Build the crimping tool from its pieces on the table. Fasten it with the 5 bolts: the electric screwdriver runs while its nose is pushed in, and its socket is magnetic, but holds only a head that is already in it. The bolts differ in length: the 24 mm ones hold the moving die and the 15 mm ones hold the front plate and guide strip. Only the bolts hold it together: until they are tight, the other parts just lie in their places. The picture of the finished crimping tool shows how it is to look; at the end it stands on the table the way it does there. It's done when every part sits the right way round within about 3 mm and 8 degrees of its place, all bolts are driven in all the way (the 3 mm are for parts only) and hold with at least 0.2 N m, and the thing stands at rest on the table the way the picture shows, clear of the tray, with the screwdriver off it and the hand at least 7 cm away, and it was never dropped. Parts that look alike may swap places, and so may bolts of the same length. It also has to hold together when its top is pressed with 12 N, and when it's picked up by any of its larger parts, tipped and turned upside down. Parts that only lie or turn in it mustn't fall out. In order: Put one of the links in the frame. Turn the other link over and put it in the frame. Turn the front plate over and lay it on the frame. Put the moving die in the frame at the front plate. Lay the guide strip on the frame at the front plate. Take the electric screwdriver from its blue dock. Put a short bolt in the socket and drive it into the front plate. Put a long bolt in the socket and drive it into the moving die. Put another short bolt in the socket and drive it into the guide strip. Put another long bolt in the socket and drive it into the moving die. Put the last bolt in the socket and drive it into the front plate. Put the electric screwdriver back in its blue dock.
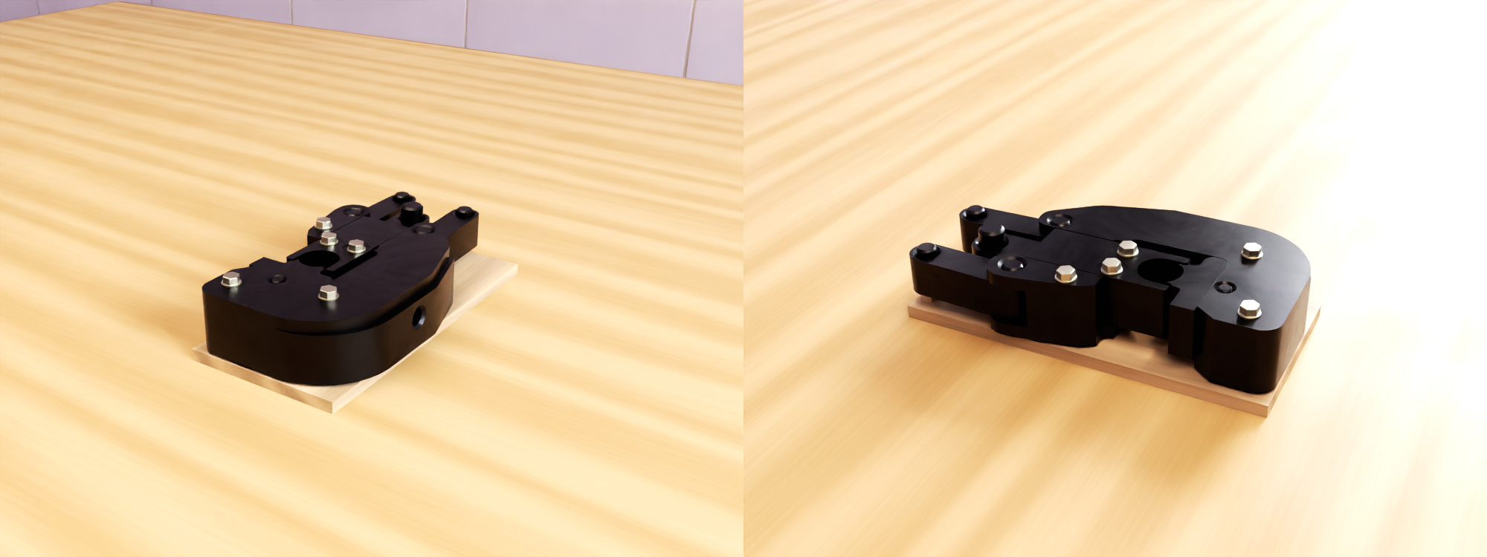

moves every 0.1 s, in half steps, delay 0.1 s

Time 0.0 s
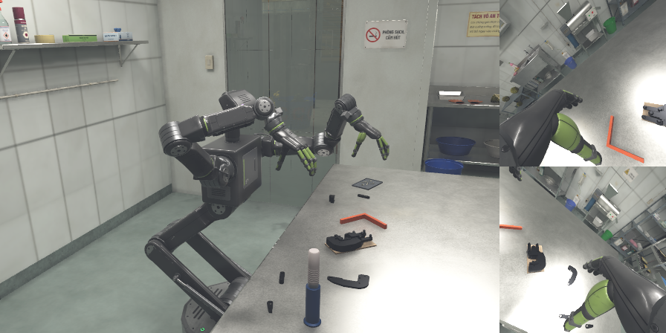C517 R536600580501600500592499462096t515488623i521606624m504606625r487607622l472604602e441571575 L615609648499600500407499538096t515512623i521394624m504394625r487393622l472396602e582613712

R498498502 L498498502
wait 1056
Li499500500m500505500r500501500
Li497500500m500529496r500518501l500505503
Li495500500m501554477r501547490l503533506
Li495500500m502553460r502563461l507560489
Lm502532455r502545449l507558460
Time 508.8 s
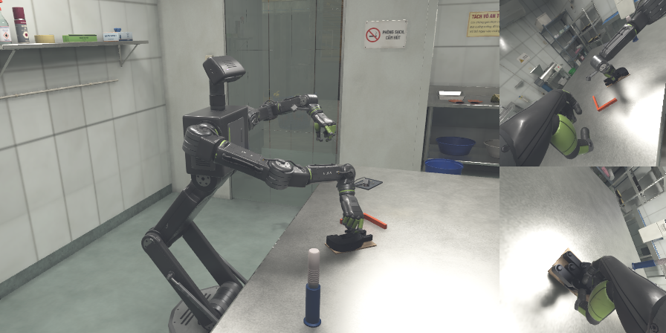C517 R591674614478598501536509407002t518535606i519560607m506545563r490543556l478542551e524611603 L582611711509598482453521586016t517475606i517431607m506456574r490460566l479461559e522589798

Rt500501500i500499500
R498500500t500498500i500502500
Rt500496500i500504500
hold
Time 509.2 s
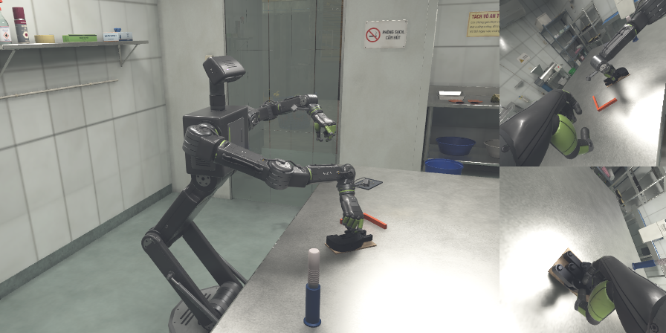C517 R591675614478598501536509407003t518534606i518560607m506545563r490543556l478542551e524611603 L582611711509598482453520586016t517475606i517431607m506456574r490460566l479461559e522589798

hold
hold
hold
R498494498
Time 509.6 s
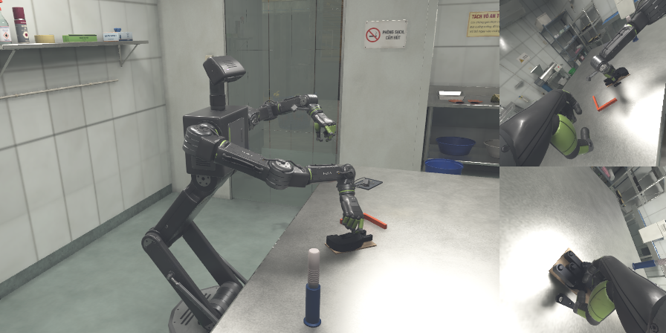C517 R591675614478598501537509407008t518531606i518563607m506545563r490543556l478542551e524611603 L582611711509598482453521586016t517475606i517431607m506456574r490460566l479461559e522589798

R498484498e503486497
R497470497m500499503r500498502l500499502
R497462497m500499506r500499504l500499503
R498464498t500499500r500498507l501497504
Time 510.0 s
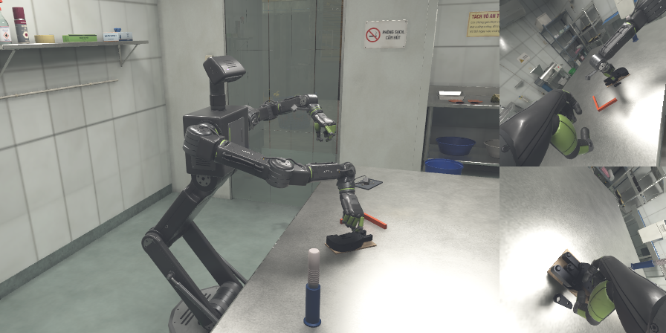C517 R591672614478598501537509407008t518531606i518563607m506545563r490543556l478541551e524609602 L582611711509598482453521586016t517475606i517431607m506456574r490460566l479461559e522589798

R498478498i499501501m500500506l500499505
Rm500500506
Rr500500502l500500503
Rr500500502
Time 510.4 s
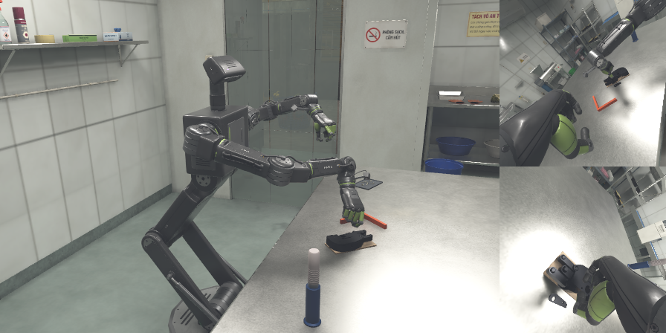C517 R591667613478598501537509407009t518530606i518564608m506544571r490541563l478539557e524607601 L582611711509598482453521586016t517475606i517431607m506456574r490460566l479461559e522589798

Rm500500501l500500502
Rr500500502l500500502
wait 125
R498496498
R498484498
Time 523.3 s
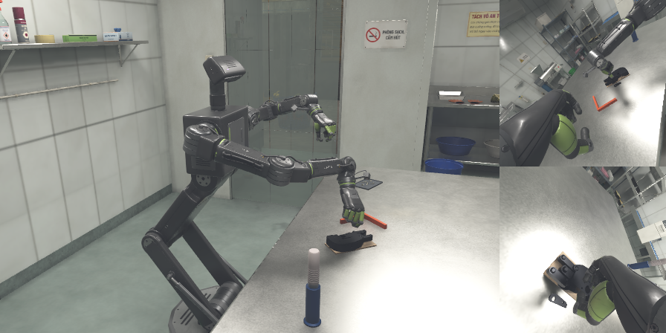C517 R591667613478598501537509407009t518530606i517565608m506544574r490541566l478539560e524607601 L582611711509598482453520586016t517475606i517431607m506456574r490460566l479461559e522589798

R498472498
R498468498
R498472498
R498482498
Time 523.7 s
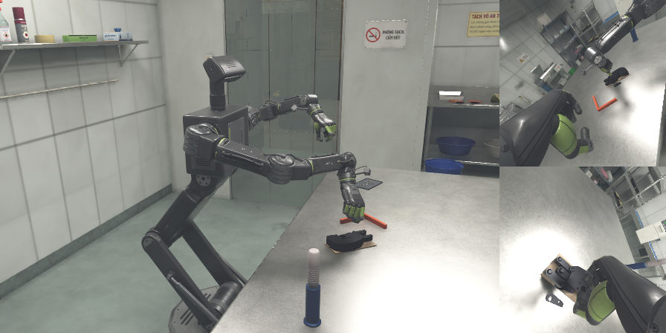C517 R591661613478598501536509407009t518530606i517565608m506544574r490541566l478539560e525605599 L582611711509598482453520586016t517475606i517431607m506456574r490460566l479461559e522589798

hold
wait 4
Rt500499502i500501503
Rt500492510i498510511
Rt500478517i497526517
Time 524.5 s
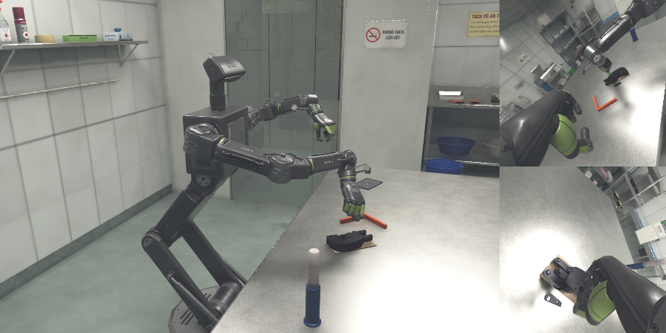C517 R591661613478598501536509407010t518529607i517566610m506544574r490541566l478539560e525604599 L582611711509598482453520586016t517475606i517431607m506456574r490460566l479461559e522589798

Rt501466515i498535512
Rt499468507i500529504
hold
Rt497490499
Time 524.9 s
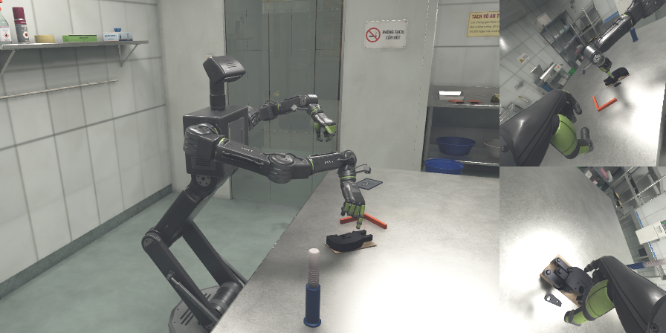C517 R591661613478598501536509407067t517492624i515604624m506544574r490541566l478539560e525605599 L582611711509598482453521586016t517475606i517431607m506456574r490460566l479461559e522589798

Ri500501500
R498496498
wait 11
Rt500508501i500495501
R497500503500494500500t500516501i500488501
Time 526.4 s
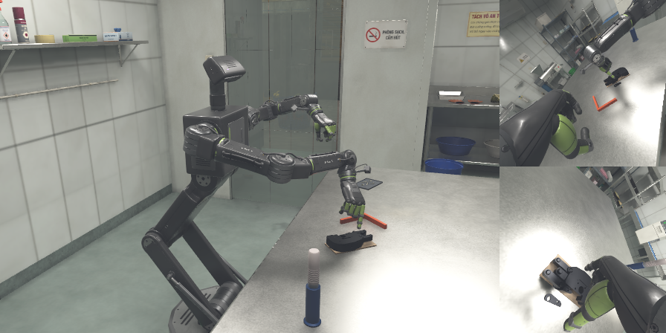C517 R591661613478598501536509407071t515488623i515604624m506544574r490541566l478539560e525604599 L582611711509598482453520586016t517475606i517431607m506456574r490460566l479461559e522589798

R495500505498486500500t500515501i500488501
R495502507498478498500t500513500i500492499
R496504509497470497500t500512500i500491499
R494506510496466499500t500507500i500490500
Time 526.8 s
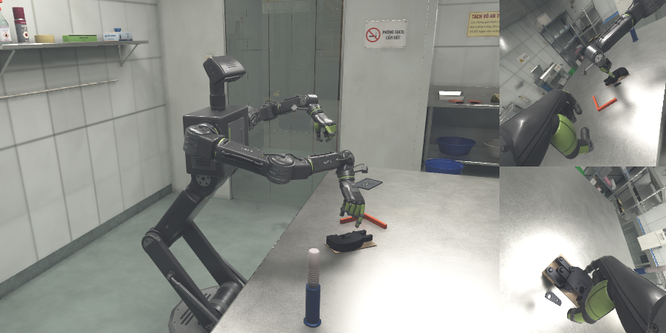C517 R591661614479598497548508412046t515506624i515590625m506544574r490541566l478539560e523605596 L582611711509598482453521586016t517475606i517431607m506456574r490460566l479461559e522589798

R494504510496464499500t500506500i500494500
R496506509497462497500t500501500i500499500e490496475
R494508510498462498500t500505500i500496500r500500499l501500499
R494506510496462499500t500510499i500490499m500500497r500500497l501500497
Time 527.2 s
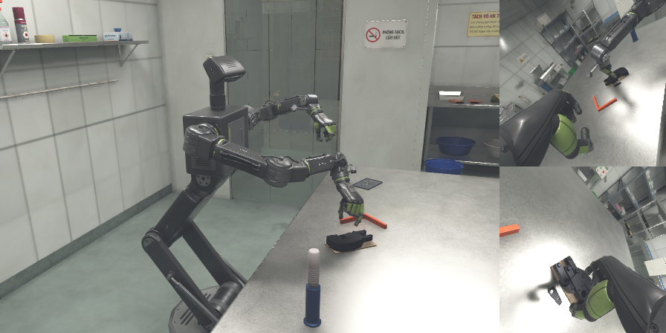C517 R591663616482598489567505426036t515512624i515583625m506544574r490541566l478539560e522605592 L582611711509598482453521586016t517475606i517431607m506456574r490460566l479461559e522589798

R494506510496462499500t501515498i501484498
R494506510497462497500t500497500i500502500m500500501r500499501l500500501
R494508510497464497500r500500502l500500502
R494508510498464498500
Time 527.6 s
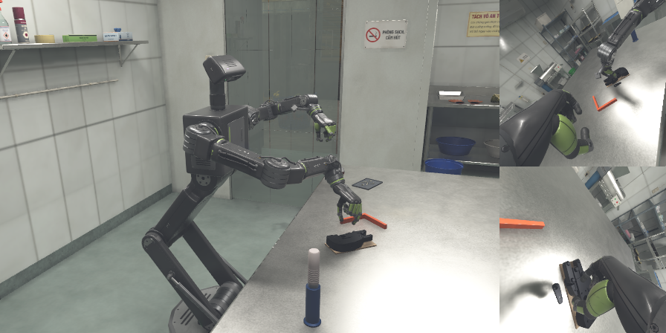C517 R590665619488597481587501451024t516520624i516574625m506543573r491540564l479539558e518606586 L582611711509598482453521586016t517475606i517431607m506456574r490460566l479461559e522589798

R494506510498464498500r500500501
R494504510498464498500e491494479
R494506510498466498500
R495504507498474498500
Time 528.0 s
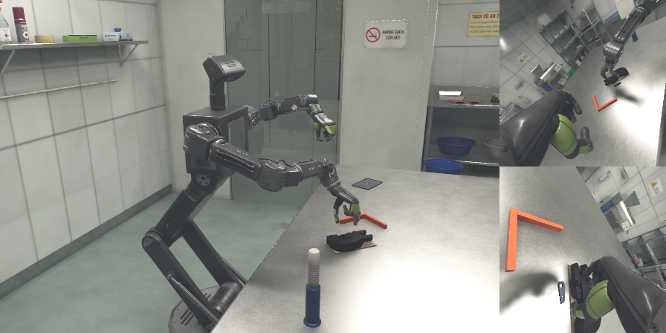C517 R590667621494597476597500477034t515513624i515580625m506544574r491540566l479539559e516605582 L582612711509598482453520586016t517475606i517431607m506456574r490460566l479461559e522590798

R495500505498482498500
R496500501500490498500
hold
R498498498
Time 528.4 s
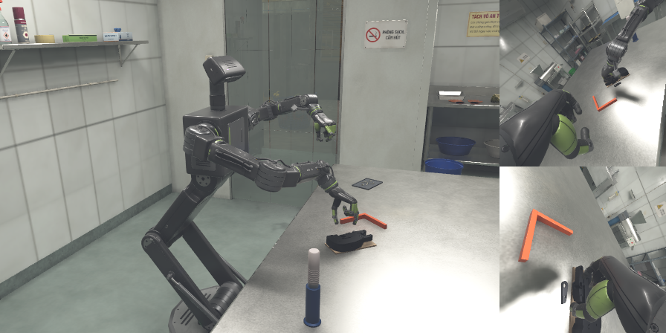C517 R589667622498597474599499488034t515513624i515580625m506544574r491540566l479539559e515605580 L582611711509598482453521586016t517475606i517431607m506456574r490460566l479461559e522589798

hold
hold
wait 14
R498508498
R497522497
